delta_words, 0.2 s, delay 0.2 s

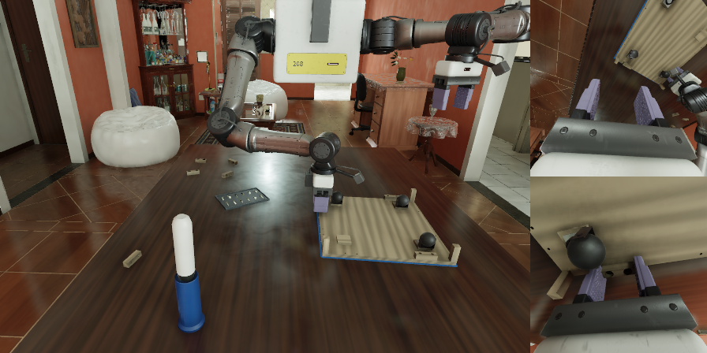R 165 439 843, -1 100 -1, -11 -1 -99, 46. L 476 146 835, -1 100 0, -97 0 -24, 55. Base. Camera 466, 0 39 92, 100 -1 0

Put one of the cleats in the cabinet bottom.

R right 1 down 2 away 1 ccw 1 close 10 L right 0 B500500500
